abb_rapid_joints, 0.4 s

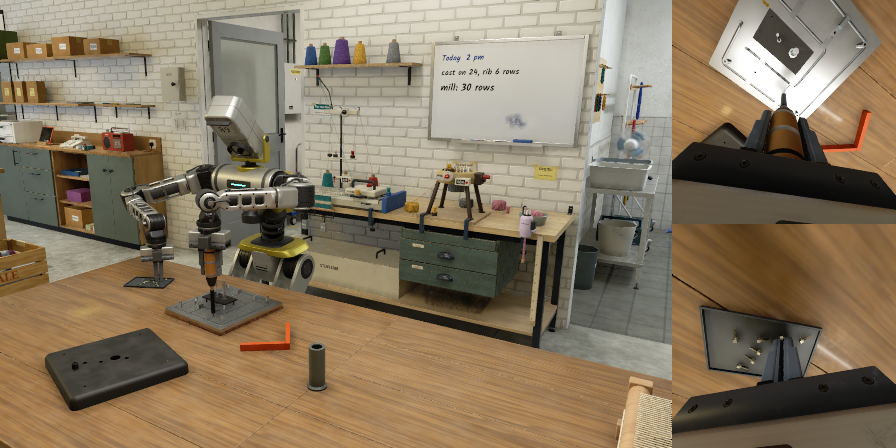R joints 72 43 -90 112 73 -84 20, 385 -148 15, 0 0 -100, -77 64 0, 3. L joints 97 43 -95 77 95 -92 54, 530 271 162, 0 0 -100, -36 93 0, 36. Torso joints 340. Base. Camera 1592 1381 666, -82 -52 -24, -54 84 0
T_ROB_R: MoveAbsJ [71.7,43.0,-89.9,112.4,72.9,-83.8,20.2], vmax, fine, tool0;
T_ROB_R: g_MoveTo 2.8;
T_ROB_L: MoveAbsJ [97.3,43.4,-94.6,76.9,95.0,-91.6,54.4], vmax, fine, tool0;
T_ROB_L: g_MoveTo 35.8;
Set_torso [339.9];
Set_base [0.0,0.0,0.0];

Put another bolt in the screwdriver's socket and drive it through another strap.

T_ROB_R: MoveAbsJ [73.5,43.5,-88.4,113.5,75.1,-86.0,20.9], vmax, fine, tool0;
T_ROB_R: g_MoveTo 0.0;
T_ROB_L: MoveAbsJ [97.0,43.3,-94.6,76.8,94.8,-91.5,54.4], vmax, fine, tool0;
T_ROB_L: g_MoveTo 0.0;
Set_base [-0.1,0.0,0.0];
